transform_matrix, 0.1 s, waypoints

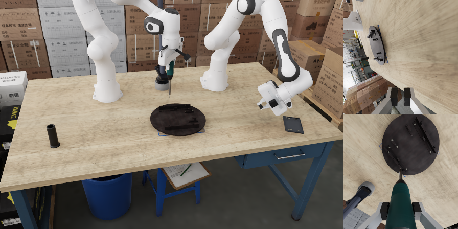R 310 -35 302, -1 2 -100, 74 -67 -2, 36. L 524 419 127, -22 -73 -65, 24 60 -76, 9. Camera 1710 -426 961, -80 23 -56, 26 97 4
right matrix: 0.673 0.739 -0.012 0.310 0.739 -0.673 0.020 -0.035 0.007 -0.023 -1.000 0.302; gripper: 0.036
left matrix: -0.945 0.242 -0.220 0.524 0.324 0.604 -0.728 0.419 -0.043 -0.759 -0.649 0.127; gripper: 0.009

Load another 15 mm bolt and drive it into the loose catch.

right matrix: 0.681 0.732 0.001 0.296 0.732 -0.681 -0.001 -0.058 0.000 0.002 -1.000 0.264; gripper: 0.027
left matrix: -0.760 0.608 -0.230 0.542 0.598 0.514 -0.614 0.454 -0.256 -0.604 -0.755 0.123; gripper: 0.010
